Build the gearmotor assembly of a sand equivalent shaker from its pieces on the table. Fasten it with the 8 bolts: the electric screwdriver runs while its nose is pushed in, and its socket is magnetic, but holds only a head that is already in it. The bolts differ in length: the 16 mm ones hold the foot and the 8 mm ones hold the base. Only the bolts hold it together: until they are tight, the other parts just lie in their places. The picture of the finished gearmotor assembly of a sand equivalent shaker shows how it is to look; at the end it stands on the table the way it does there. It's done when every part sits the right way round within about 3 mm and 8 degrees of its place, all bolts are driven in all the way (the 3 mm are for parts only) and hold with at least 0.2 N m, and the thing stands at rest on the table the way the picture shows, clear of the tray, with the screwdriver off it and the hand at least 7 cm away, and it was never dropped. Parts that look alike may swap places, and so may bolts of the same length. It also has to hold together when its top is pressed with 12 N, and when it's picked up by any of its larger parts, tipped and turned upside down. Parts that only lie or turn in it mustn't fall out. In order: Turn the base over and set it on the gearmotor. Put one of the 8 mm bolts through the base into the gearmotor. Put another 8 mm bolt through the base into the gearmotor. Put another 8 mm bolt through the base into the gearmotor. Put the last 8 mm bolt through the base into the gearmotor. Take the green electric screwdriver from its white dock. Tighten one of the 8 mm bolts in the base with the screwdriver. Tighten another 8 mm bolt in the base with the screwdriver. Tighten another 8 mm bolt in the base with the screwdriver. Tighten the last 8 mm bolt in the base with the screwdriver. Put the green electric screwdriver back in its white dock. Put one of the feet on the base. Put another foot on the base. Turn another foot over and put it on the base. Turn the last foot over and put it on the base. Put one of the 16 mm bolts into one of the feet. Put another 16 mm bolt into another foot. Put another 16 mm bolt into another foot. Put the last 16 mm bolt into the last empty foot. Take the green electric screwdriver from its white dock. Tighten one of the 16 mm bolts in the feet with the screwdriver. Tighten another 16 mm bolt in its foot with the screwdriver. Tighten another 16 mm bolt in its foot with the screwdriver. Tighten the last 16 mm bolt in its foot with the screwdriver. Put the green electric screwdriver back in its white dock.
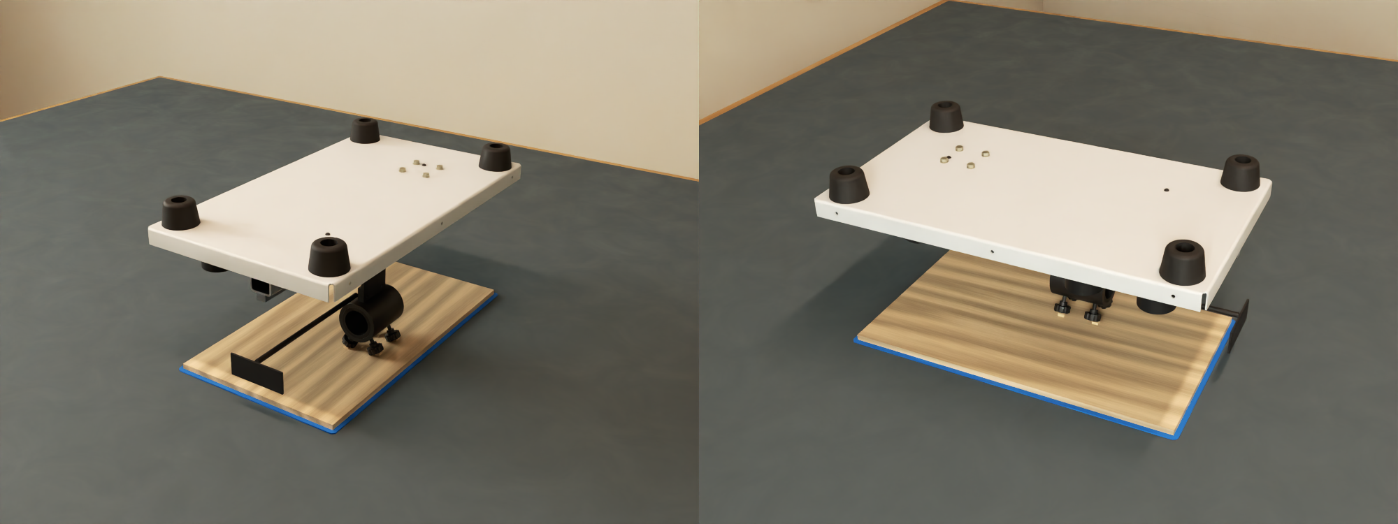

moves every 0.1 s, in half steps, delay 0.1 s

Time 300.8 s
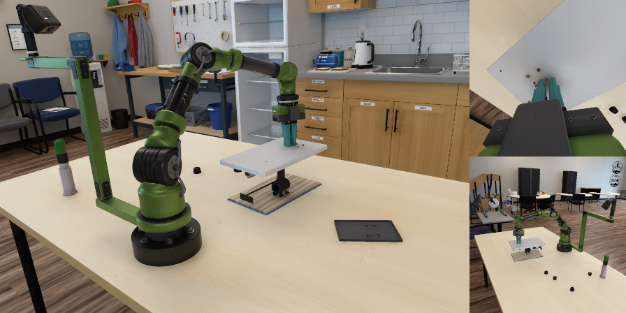C519 R541590536502600493406500466011e476516500

hold
hold
hold
hold
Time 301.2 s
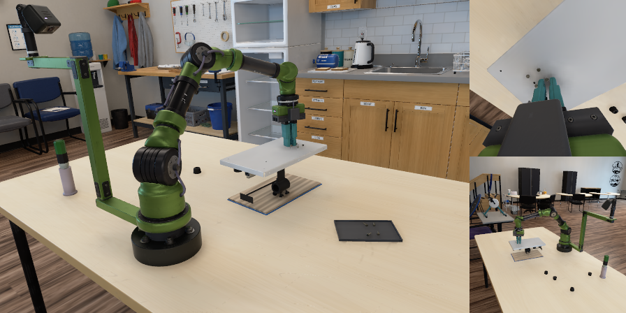C519 R541590536502600493406500466011e476516500

hold
hold
hold
hold
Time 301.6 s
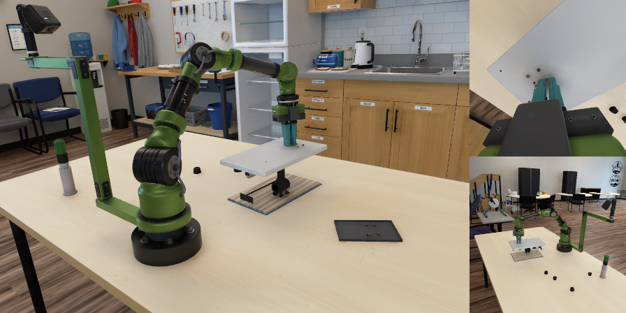C519 R541590536502600493406500466011e476516500

hold
hold
hold
hold
hold
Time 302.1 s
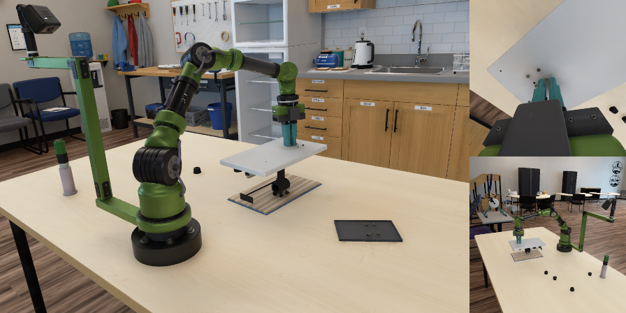C519 R541590536502600493406500466011e476516500

hold
hold
hold
hold
hold
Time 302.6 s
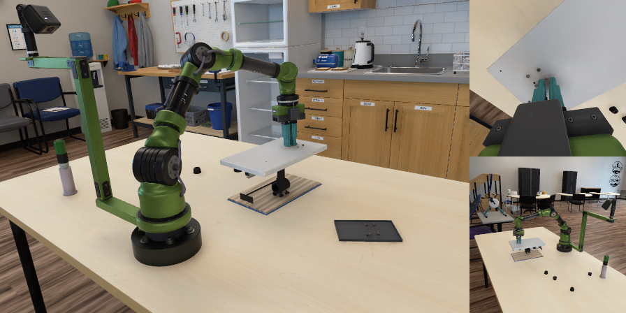C519 R541590536502600493406500466011e476516500

hold
hold
hold
hold
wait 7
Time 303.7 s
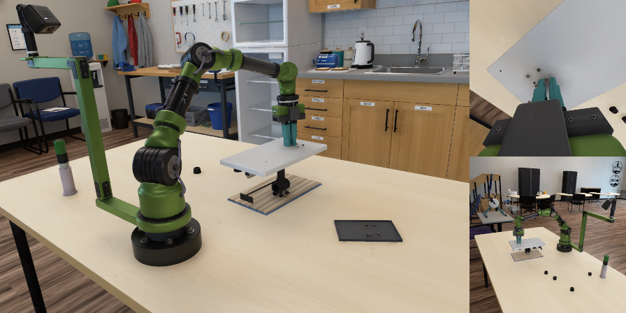C519 R541590536502600493406500466011e476516500

hold
hold
hold
hold
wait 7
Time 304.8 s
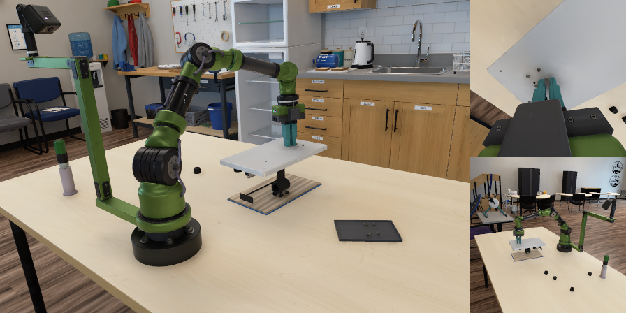C519 R541590536502600493406500466011e476516500

hold
hold
hold
hold
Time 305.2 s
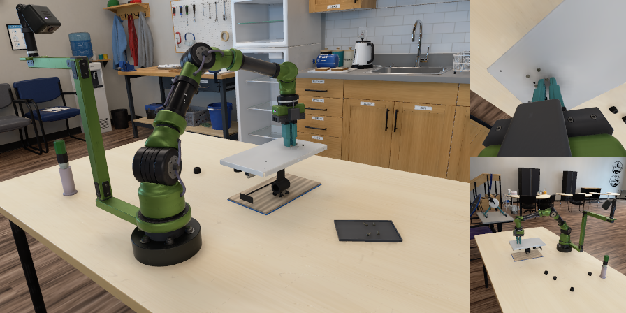C519 R541590536502600493406500466011e476516500

hold
hold
hold
hold
hold
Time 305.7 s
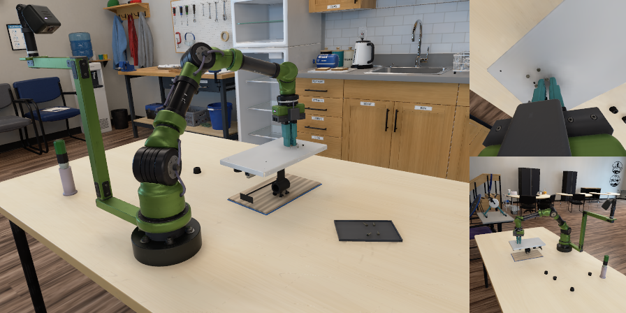C519 R541590536502600493406500466011e476516500

hold
hold
hold
hold
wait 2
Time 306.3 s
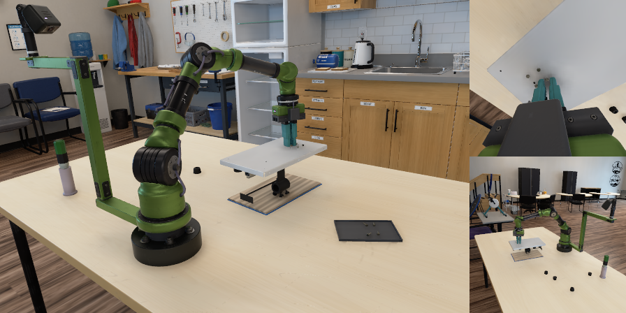C519 R541590536502600493406500466011e476516500

hold
hold
hold
hold
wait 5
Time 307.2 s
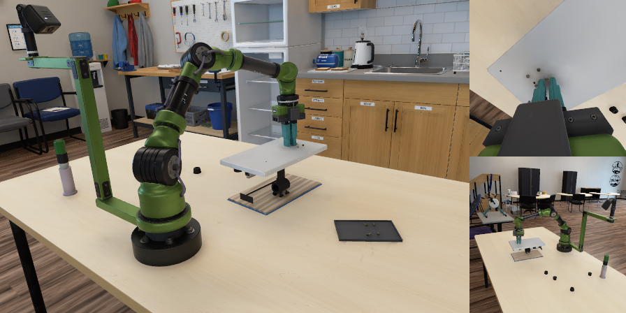C519 R541590536502600493406500466011e476516500

hold
hold
hold
hold
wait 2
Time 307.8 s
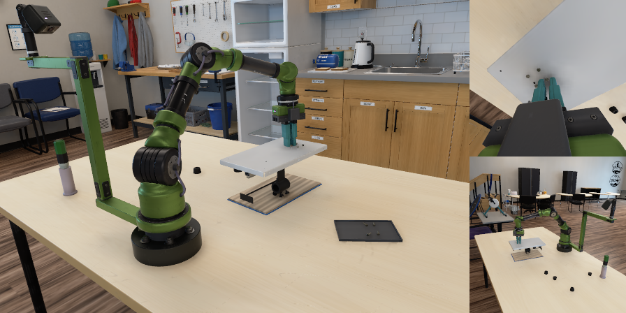C519 R541590536502600493406500466011e476516500

hold
hold
hold
hold
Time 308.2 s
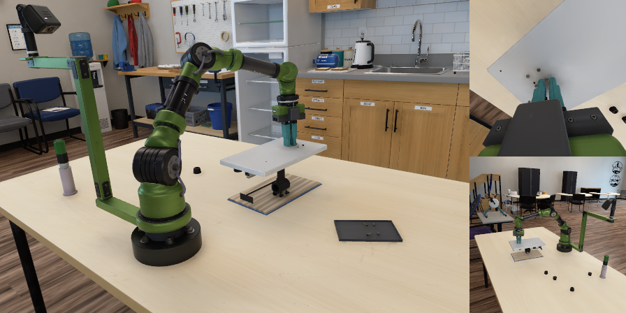C519 R541590536502600493406500466011e476516500

hold
hold
hold
hold
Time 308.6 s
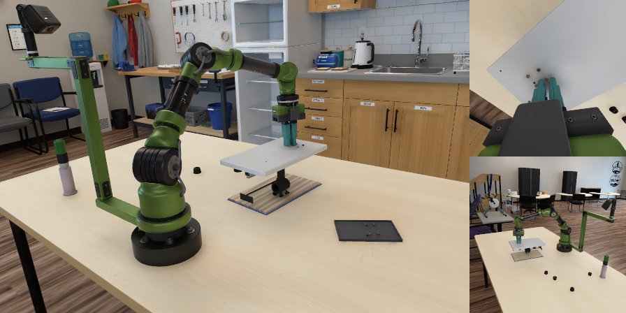C519 R541590536502600493406500466011e476516500

hold
hold
hold
hold
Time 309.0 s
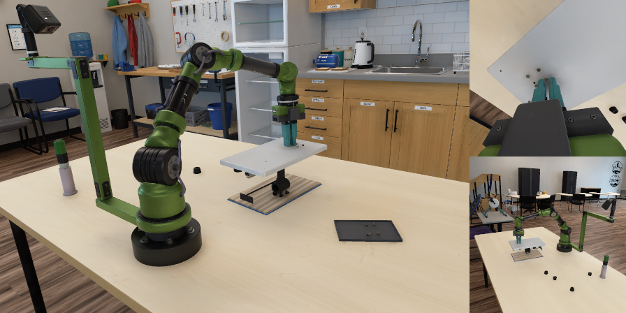C519 R541590536502600493406500466011e476516500

hold
hold
hold
hold
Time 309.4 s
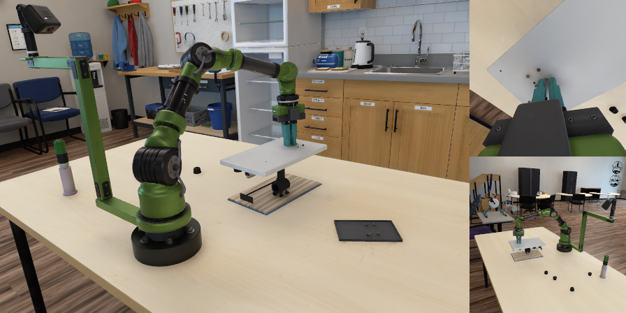C519 R541590536502600493406500466011e476516500

hold
hold
hold
R500494500
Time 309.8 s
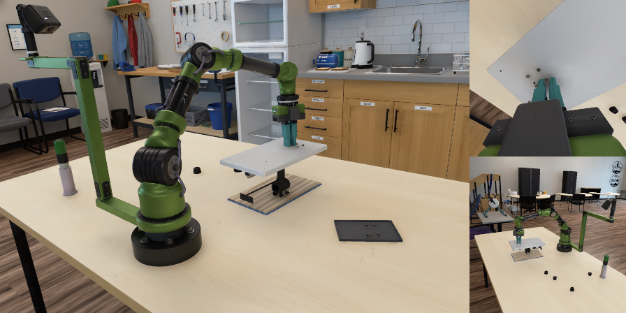C519 R541590536502600493406500466011e476516500

R500484500
R490470504502486502500
R474462509506468506500
R460466513508456508500
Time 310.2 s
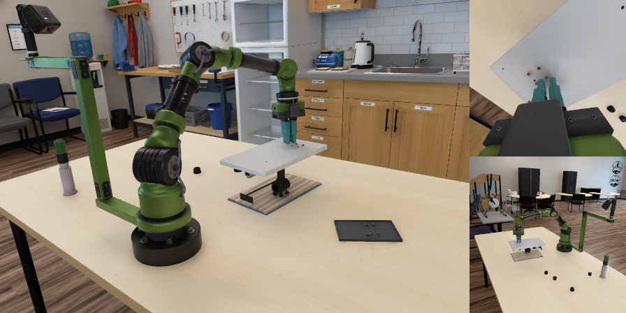C519 R539586537502600494409499459011e475513497

R455474516510450508500
R453480518512448508500
R451484516512448508500
R449486516510448508500
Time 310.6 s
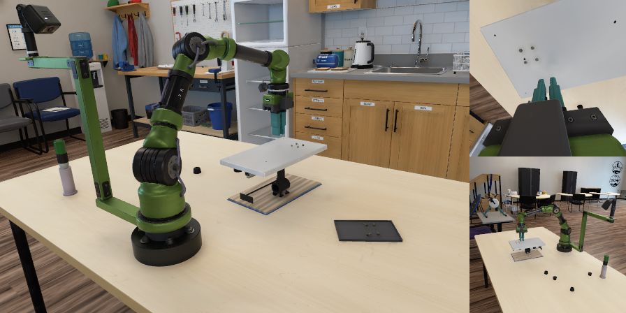C519 R530580540497600502431500428011e472507490

R445488516510448506503
R442488514512448506500
R440488514514448503507
R438488514514448503500
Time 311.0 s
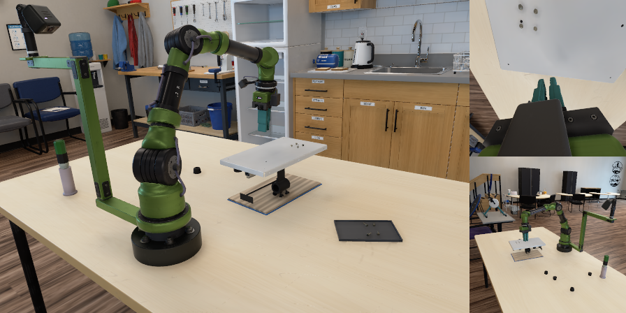C519 R518577543491599509465505407017e468503484

R434490514514448503504
R432490513514448501500
R428490513514448501503
R424490513514448501500
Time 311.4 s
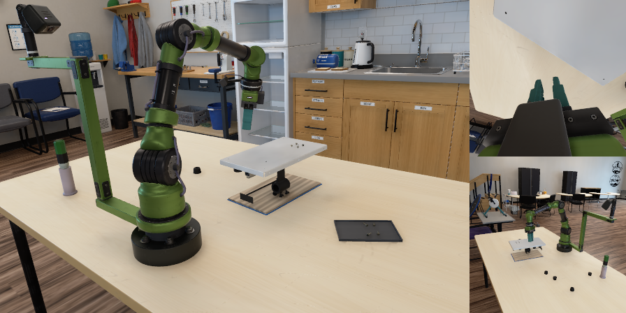C519 R503575547485598515504516401025e465499478

R420490511514448499504
R416490511514448499500
R412488509514450499503
R408488509514450501500
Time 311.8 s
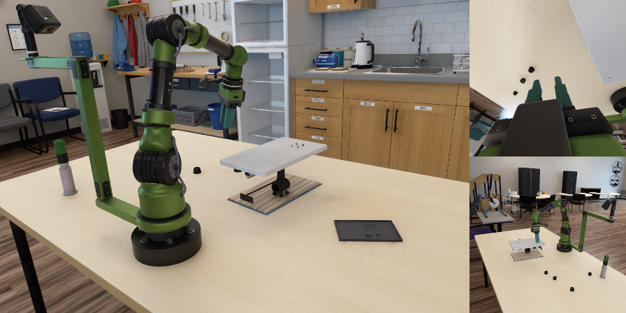C519 R486573549478596519542526413032e461497472

R406490509514448501504
R404492508514448499500
R400492506514448499504
R396492504516448501500
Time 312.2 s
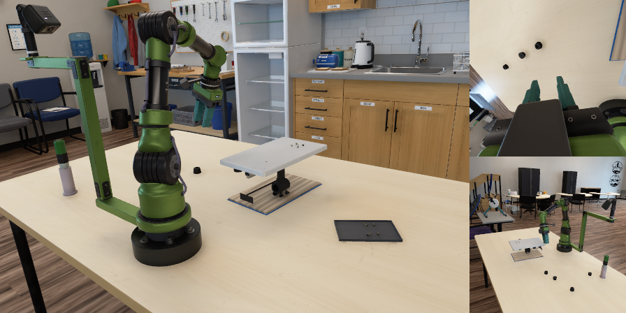C519 R464571551471594519572535439040e458495469

R396494502516450501503
R394492502514450501500
R396492502514448499504
R396494500516448501500
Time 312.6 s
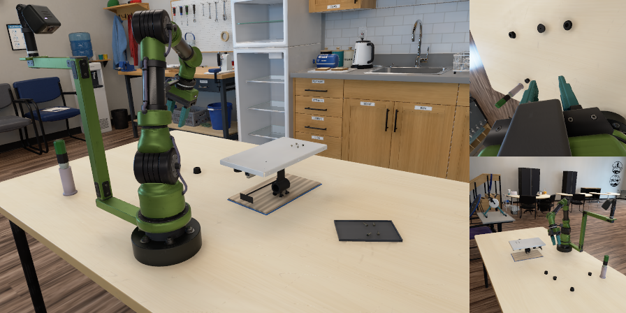C519 R441569552463592517589540476047e455495468

R398496500516450501503
R400496498516450501500
R402496496518450503504
R406496493518450503500
